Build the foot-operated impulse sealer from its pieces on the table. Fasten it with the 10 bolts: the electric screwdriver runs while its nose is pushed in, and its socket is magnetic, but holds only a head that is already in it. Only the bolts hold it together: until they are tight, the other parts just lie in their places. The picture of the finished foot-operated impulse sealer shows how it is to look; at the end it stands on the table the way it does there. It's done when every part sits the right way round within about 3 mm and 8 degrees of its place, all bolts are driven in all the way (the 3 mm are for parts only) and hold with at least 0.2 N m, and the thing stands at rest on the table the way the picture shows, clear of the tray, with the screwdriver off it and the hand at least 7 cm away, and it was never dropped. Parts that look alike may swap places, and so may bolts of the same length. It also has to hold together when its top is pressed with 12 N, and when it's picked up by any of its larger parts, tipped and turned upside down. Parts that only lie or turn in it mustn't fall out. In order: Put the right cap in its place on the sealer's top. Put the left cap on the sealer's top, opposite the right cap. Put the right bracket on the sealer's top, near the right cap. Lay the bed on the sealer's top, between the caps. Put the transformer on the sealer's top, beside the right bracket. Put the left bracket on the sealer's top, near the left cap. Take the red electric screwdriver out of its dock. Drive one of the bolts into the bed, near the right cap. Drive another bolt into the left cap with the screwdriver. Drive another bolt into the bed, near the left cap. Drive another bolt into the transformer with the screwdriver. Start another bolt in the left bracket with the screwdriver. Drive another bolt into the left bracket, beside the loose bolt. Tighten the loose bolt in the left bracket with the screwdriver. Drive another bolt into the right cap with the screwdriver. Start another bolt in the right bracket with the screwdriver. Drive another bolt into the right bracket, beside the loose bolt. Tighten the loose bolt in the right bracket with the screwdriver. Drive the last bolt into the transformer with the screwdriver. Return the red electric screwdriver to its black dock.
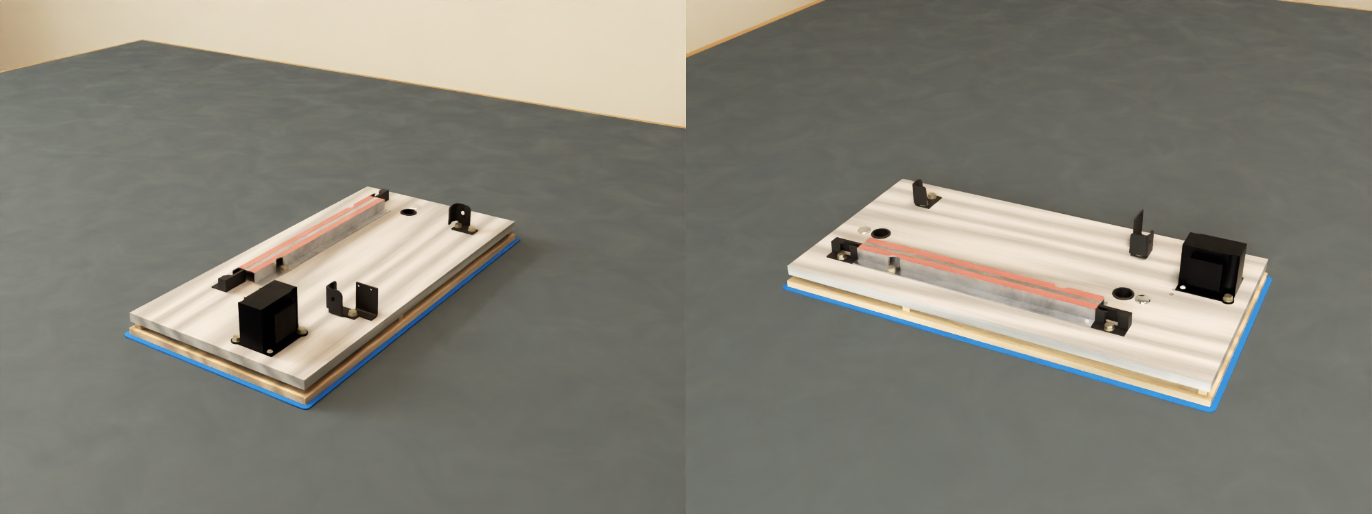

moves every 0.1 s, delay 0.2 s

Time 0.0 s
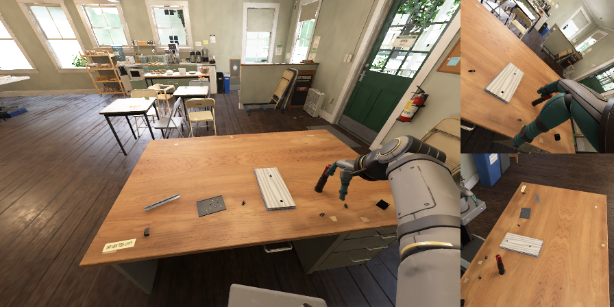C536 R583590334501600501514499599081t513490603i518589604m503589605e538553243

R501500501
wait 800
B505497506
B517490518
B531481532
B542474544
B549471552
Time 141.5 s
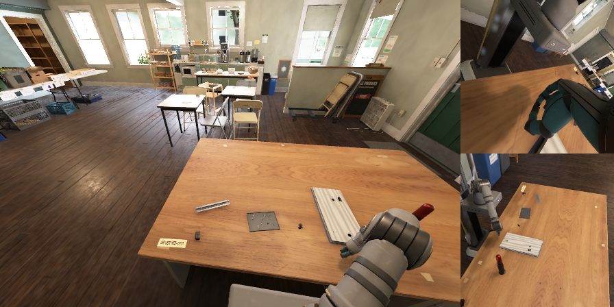C536 R621675316499600500403499475010t514523591i515554592m506537556e591585292

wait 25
R500499502500502499500
R501497504501506499500
R502495507501511497500
R504494510502516496500
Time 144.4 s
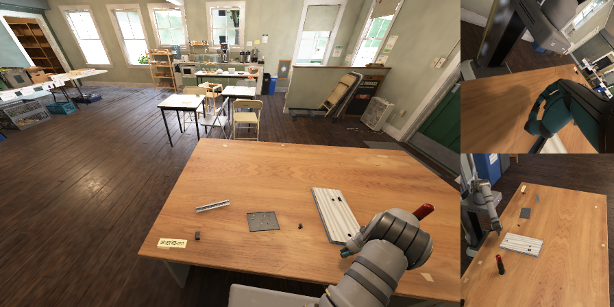C536 R621675317500600500403500476010t514523591i515554592m506537556e591585292

R506493514503522495500
R508493517503529494500
R510492519504533494500
R511493519503536495500
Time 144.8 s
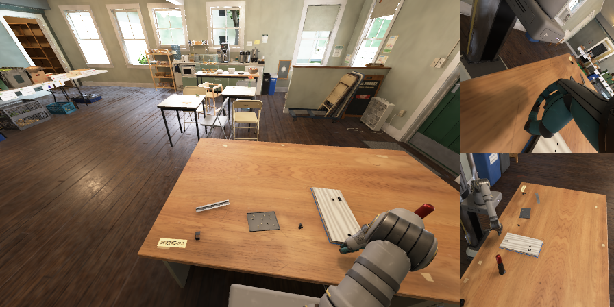C536 R622673320504600502400504496010t514523591i515554592m506537556e590582290

R513493519503537496500
R514495518503537497500
R515496517503537498500
R516497516503537498500
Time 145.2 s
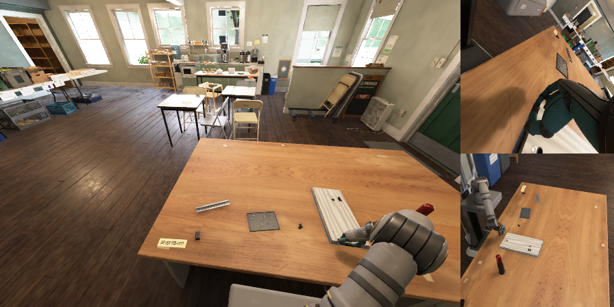C536 R626671326510599502406509532010t514523591i515554592m506537556e590579288

R517498515503538499500
R518499514503538500500
R519499512503538501500
R519500510503537502500
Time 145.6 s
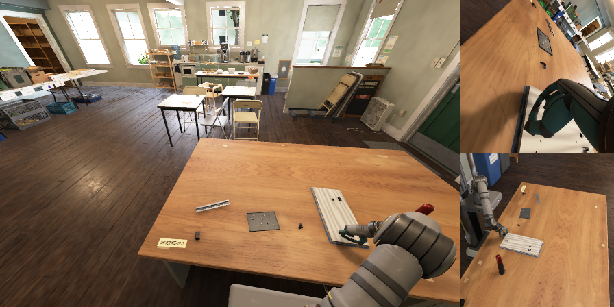C536 R631671331512599501425509566010t514523591i515554592m506537556e589578286

R520501508504537503500e499497498
R520501507504537504500
R521502505504537505500
R521503504504537505500
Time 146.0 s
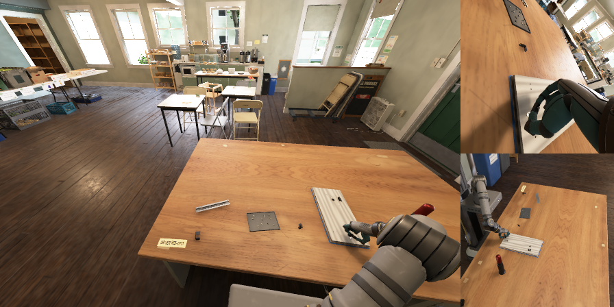C536 R637671333509600500455505589010t514523591i515554592m506537556e589577285

R521504502504535505500
R518505501503532505500
R516505500503527504500
R513506499502522504500
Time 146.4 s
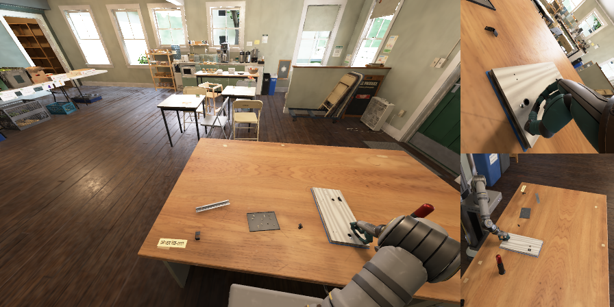C536 R643672335504600501490499600010t514523591i515554592m506537556e590577284

R510508499502516503500
R507509499502511502500
R504509500501507501500
R502508500
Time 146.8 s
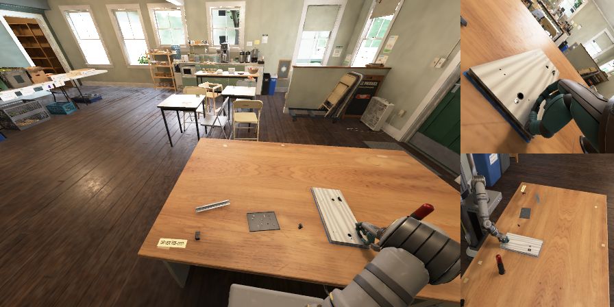C536 R646674334500600503510497599010t514523591i515554592m506537556e591578284

hold
hold
hold
hold
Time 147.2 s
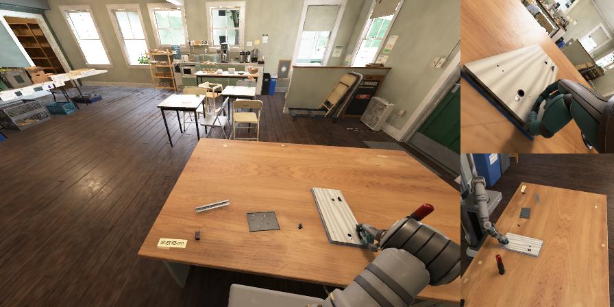C536 R647676334500600503514497599010t514523591i515554592m506537556e592579284

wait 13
R499502501
R499504502
hold
hold
hold
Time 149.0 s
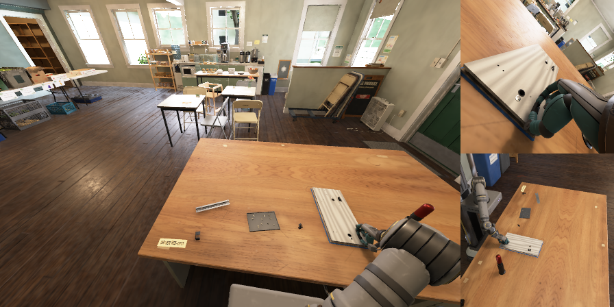C536 R646677334500600503514497599010t514523591i515554592m506537556e592579284

hold
R500500500
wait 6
Rt501502500
hold
